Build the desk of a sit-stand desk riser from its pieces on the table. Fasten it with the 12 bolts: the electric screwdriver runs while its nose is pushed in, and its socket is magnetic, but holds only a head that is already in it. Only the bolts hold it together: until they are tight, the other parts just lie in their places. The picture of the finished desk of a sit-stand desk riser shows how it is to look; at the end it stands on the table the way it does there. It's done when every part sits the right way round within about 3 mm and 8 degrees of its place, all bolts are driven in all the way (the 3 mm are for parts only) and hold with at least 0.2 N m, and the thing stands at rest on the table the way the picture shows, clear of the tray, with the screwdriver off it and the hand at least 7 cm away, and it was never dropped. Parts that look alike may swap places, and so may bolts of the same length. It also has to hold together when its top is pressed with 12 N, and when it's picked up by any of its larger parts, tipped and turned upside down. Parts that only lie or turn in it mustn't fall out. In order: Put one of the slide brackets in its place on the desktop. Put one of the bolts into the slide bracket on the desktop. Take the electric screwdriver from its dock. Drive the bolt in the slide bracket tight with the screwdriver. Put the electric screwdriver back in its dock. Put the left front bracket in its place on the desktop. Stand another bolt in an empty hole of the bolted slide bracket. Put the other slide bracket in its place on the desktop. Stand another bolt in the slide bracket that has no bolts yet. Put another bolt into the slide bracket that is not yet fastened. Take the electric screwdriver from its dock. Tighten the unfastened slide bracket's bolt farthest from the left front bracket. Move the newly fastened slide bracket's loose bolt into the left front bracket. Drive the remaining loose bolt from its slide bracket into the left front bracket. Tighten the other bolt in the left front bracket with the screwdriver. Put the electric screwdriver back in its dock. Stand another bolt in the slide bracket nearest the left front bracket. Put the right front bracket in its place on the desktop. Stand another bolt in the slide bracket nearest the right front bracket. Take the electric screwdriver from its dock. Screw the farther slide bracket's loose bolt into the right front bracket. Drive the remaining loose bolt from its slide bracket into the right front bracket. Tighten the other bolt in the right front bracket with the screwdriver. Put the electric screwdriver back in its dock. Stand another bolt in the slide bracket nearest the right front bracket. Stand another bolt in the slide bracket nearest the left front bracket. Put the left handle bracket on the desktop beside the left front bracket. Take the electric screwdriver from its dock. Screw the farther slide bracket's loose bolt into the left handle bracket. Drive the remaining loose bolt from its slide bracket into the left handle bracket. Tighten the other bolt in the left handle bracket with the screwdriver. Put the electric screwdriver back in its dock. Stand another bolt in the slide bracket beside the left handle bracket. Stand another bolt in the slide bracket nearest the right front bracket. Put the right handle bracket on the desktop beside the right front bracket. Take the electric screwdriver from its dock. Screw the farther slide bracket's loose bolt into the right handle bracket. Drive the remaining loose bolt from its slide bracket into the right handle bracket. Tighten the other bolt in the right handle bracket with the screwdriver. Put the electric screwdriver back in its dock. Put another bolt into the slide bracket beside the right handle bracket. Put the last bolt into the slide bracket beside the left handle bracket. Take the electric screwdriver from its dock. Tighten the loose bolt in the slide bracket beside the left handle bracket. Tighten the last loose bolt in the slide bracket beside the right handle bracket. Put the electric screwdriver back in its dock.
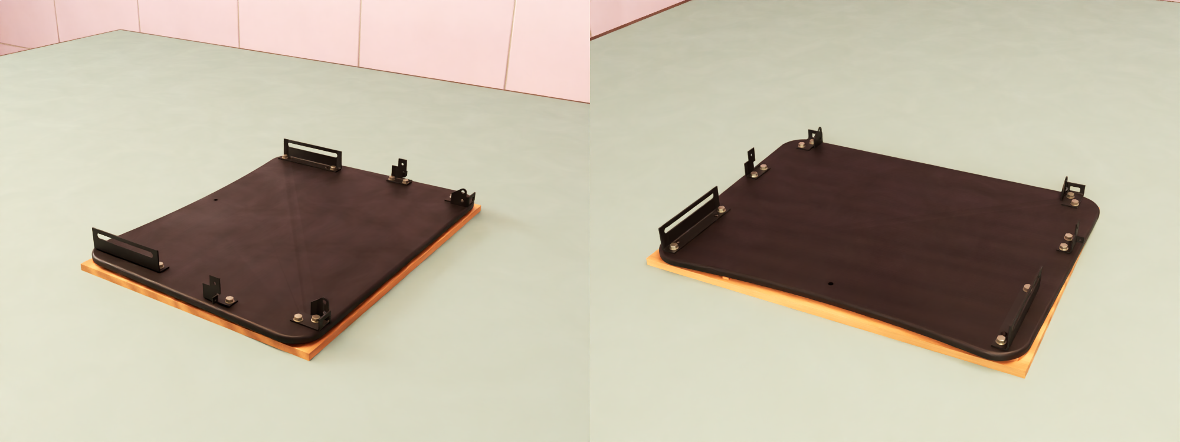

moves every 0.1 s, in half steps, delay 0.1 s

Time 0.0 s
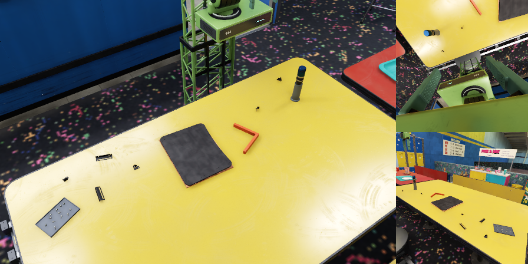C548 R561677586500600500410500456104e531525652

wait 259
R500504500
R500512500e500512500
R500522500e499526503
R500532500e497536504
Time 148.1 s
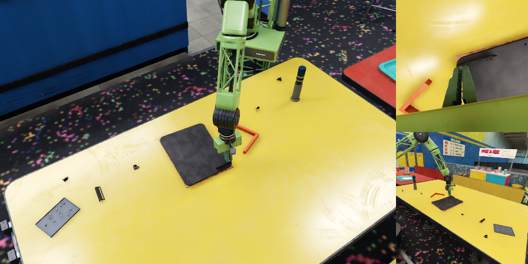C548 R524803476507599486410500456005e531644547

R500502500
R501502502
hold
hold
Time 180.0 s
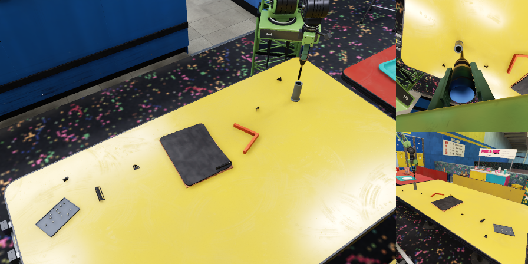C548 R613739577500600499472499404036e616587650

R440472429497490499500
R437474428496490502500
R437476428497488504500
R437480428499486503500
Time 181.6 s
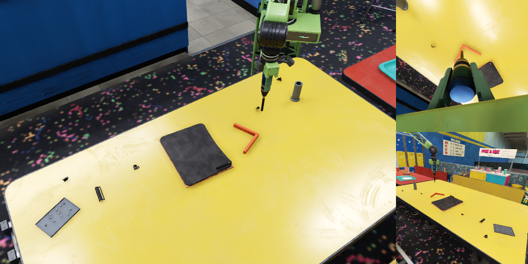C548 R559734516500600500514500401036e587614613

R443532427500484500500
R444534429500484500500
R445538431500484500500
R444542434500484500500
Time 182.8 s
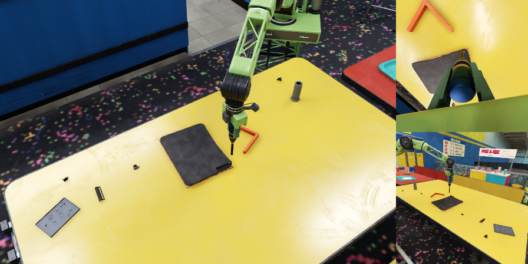C548 R526761476501600502545501411036e564663580

hold
hold
hold
hold
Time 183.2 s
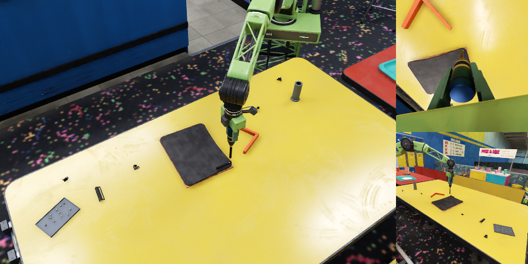C548 R525763475500600501546501411036e564665579

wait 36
R497500499
R495506498
R494510496
R496512497
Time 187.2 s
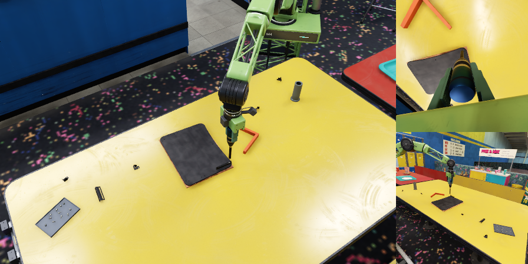C548 R524764475500600501546501411036e563665578

R499512498
R500514500
R502516499
R502516499
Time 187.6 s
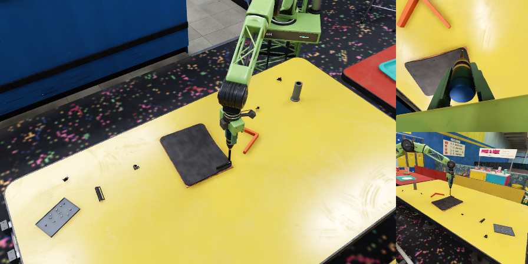C548 R524767475500600501546501411036e563667578

R502512499
R500506500
hold
hold
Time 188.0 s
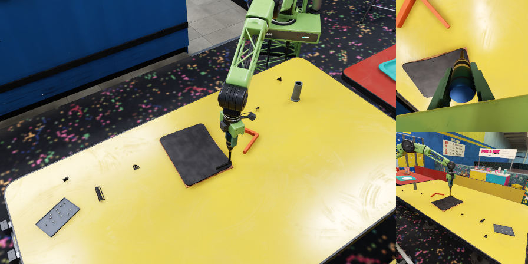C548 R524769475500600501546501411036e563669577

hold
R503498501
hold
hold
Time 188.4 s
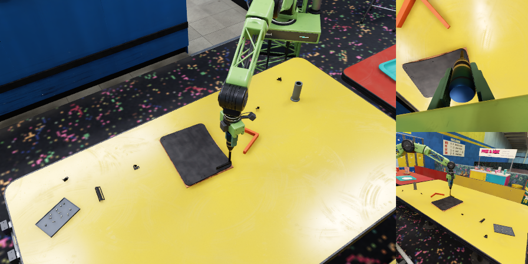C548 R524769475500600501546501411036e563668577

R498500501
hold
hold
hold
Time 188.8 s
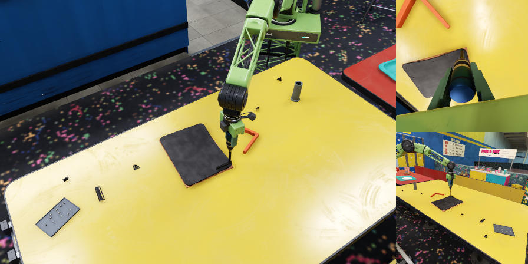C548 R524770475501600501546500411036e563668577

R499498498
hold
R502498499
R503498501
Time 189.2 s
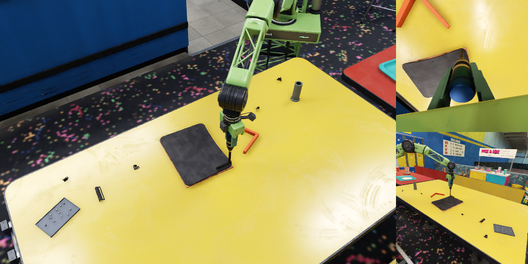C548 R524770474500600501546501411036e563669577

R501498502
hold
R496498502
R497498499
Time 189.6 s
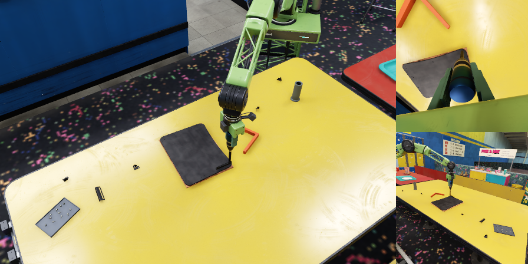C548 R524770475500600501546501411036e563669577

hold
R502498499
hold
hold
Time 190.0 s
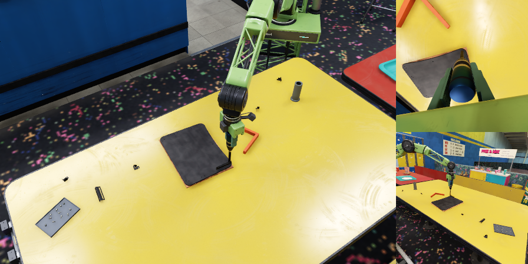C548 R524770475500600501546501411036e563669577

hold
R501500502
hold
R500498500
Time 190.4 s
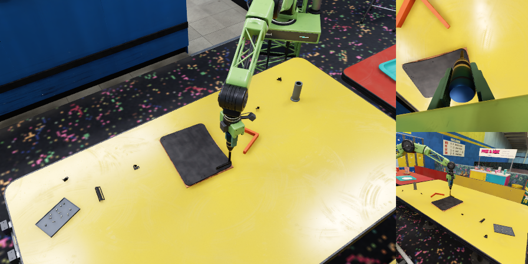C548 R524770475500600501546501411036e563669577

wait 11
R500500500
R500504500
R500506500
R500508500
R500510500
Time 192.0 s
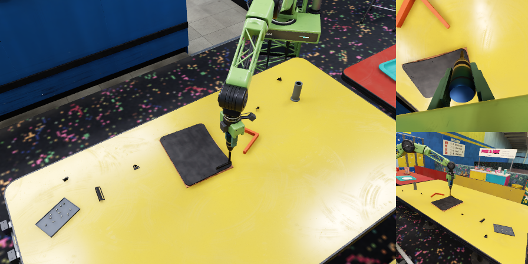C548 R524770475500600501546501411036e563669577

hold
R500508500
hold
hold
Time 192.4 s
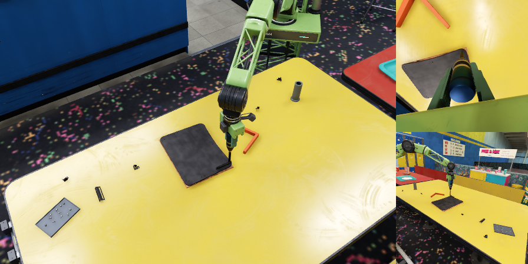C548 R524771475500600501546500411036e563669577

R500508500
hold
hold
R500508500
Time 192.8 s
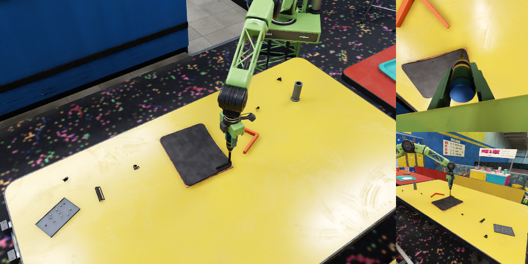C548 R524771475501600501546500411036e563669577

hold
hold
hold
hold
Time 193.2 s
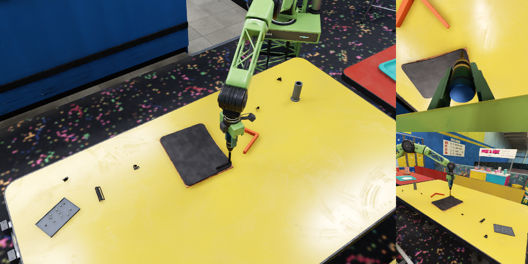C548 R524771475501600501546500411036e563669577

hold
R500508500
hold
hold
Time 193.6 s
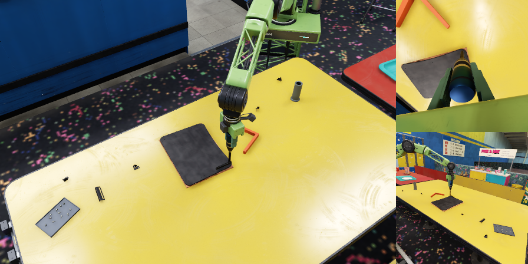C548 R524771475500600501546501411036e563669577

hold
R500508500
hold
hold
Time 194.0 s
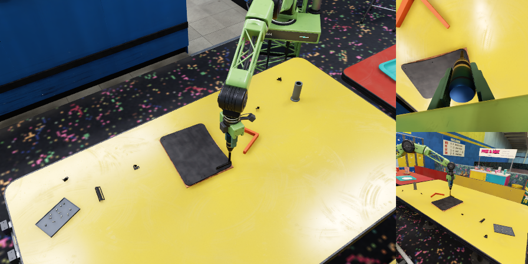C548 R524771475500600501546501411036e563669577

hold
R500508500
hold
hold
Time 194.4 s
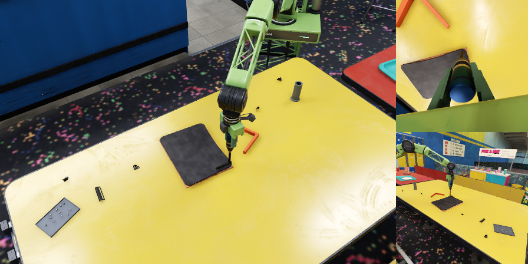C548 R524771475501600501546500411036e563669577

hold
hold
R500508500
hold
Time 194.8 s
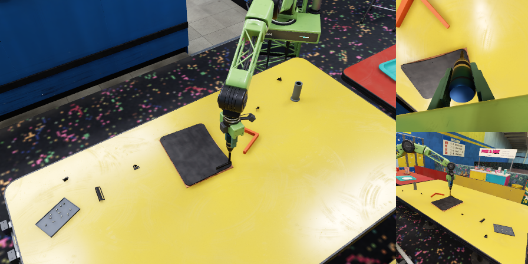C548 R524771475501600501546500411036e563670577

hold
hold
hold
hold
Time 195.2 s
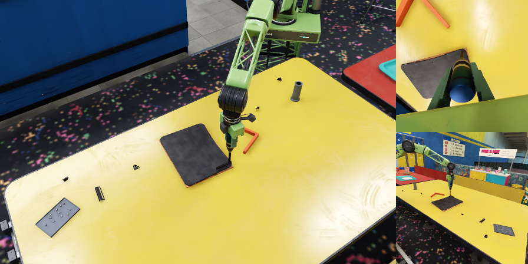C548 R524771475500600501546501411036e563670577

hold
R500506500
R500504500
R500502500
R501500502
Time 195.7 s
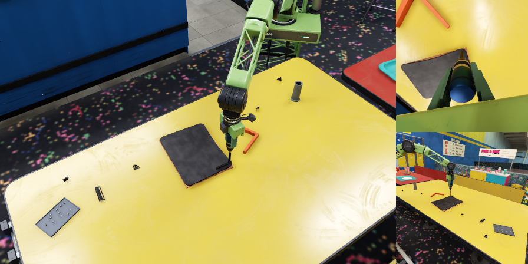C548 R524771475500600501546501411036e563670577

hold
hold
hold
hold
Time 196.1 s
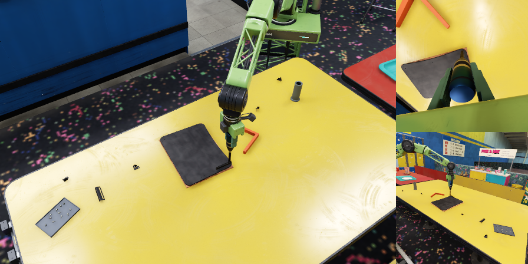C548 R524771475500600501546500411036e563669577

hold
hold
hold
hold
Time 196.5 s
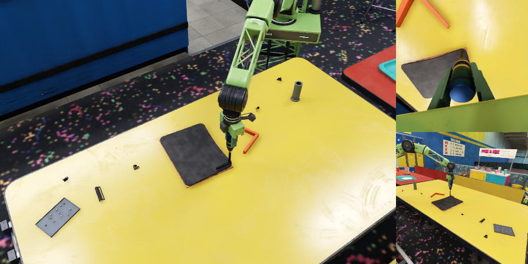C548 R524771475500600500546500411036e563669577

hold
hold
hold
hold
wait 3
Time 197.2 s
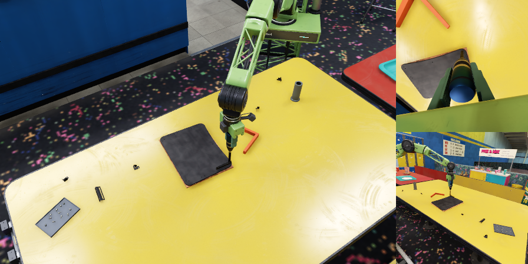C548 R524771475500600500546500411036e563669577

hold
hold
hold
hold
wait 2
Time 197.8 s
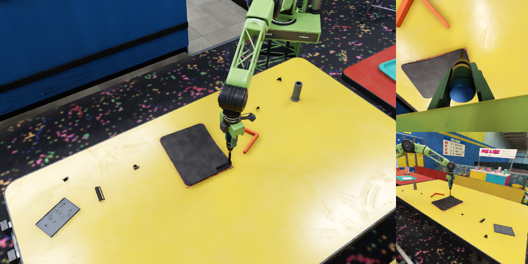C548 R524771475500600500546500411036e563669577

hold
hold
hold
hold
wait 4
